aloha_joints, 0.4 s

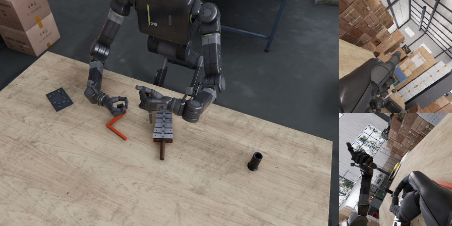R joints 34 21 -41 70 139 -54 -6, 476 14 138, -45 88 16, 89 45 -2, 0, tips 18 38 106, 19 52 108, 7 45 64, -10 42 57, -22 42 52. L joints 44 23 -11 76 118 -76 22, 519 118 334, -49 -87 8, -87 48 -10, 0, tips 66 -95 79, 21 -37 71, 5 -33 67, -11 -33 66, -30 -50 75. Torso joints 282. Base. Camera 1167 517 1083, -58 -25 -77, -40 91 1
[0.773, 0.402, -0.184, 1.325, 2.066, -1.331, 0.378, 0.00, 0.066, -0.095, 0.079, 0.021, -0.037, 0.071, 0.005, -0.033, 0.067, -0.011, -0.033, 0.066, -0.030, -0.050, 0.075, 0.586, 0.374, -0.723, 1.224, 2.419, -0.939, -0.111, 0.00, 0.018, 0.038, 0.106, 0.019, 0.052, 0.108, 0.007, 0.045, 0.064, -0.010, 0.042, 0.057, -0.022, 0.042, 0.052, 0.282, 0.000, 0.000, 0.000]

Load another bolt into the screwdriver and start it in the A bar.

[0.774, 0.404, -0.185, 1.328, 2.065, -1.331, 0.378, 0.00, 0.063, -0.096, 0.079, 0.021, -0.038, 0.068, 0.005, -0.035, 0.063, -0.011, -0.034, 0.063, -0.030, -0.050, 0.074, 0.611, 0.256, -0.708, 1.083, 2.444, -1.044, -0.186, 0.00, 0.018, 0.041, 0.105, 0.019, 0.049, 0.106, 0.007, 0.045, 0.065, -0.011, 0.042, 0.057, -0.021, 0.041, 0.052, 0.282, 0.000, 0.000, 0.000]
